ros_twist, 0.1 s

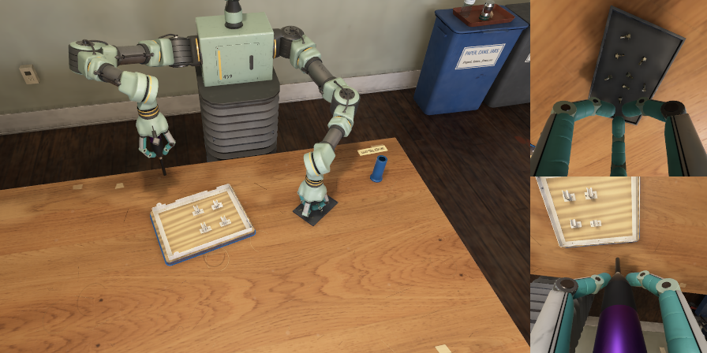R 465 -319 263, -1 0 -100, -37 -93 0, 25, tips 0 -21 144, 17 10 144, -17 10 144. L 612 166 26, -1 0 -100, 9 100 0, 12, tips 0 14 133, 12 -7 132, -12 -7 133. Base. Camera 1464 -190 1165, -67 15 -73, 20 98 2

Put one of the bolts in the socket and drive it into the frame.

right_twist: {linear: {x: 0.000, y: 0.000, z: 0.000}, angular: {x: 0.00, y: 0.00, z: 0.00}}
right_gripper: {position: 0.010}
right_thumb: {thumb_x: 0.000, thumb_y: 0.000, thumb_z: 0.000}
right_index: {index_x: 0.000, index_y: 0.000, index_z: 0.000}
right_middle: {middle_x: 0.000, middle_y: 0.000, middle_z: 0.000}
left_twist: {linear: {x: 0.009, y: 0.007, z: -0.053}, angular: {x: 0.00, y: 0.00, z: 0.00}}
left_gripper: {position: 0.013}
left_thumb: {thumb_x: 0.000, thumb_y: 0.000, thumb_z: 0.000}
left_index: {index_x: 0.000, index_y: 0.000, index_z: 0.000}
left_middle: {middle_x: 0.000, middle_y: 0.000, middle_z: 0.000}
cmd_vel: {linear: {x: 0.000, y: 0.000}, angular: {z: 0.00}}
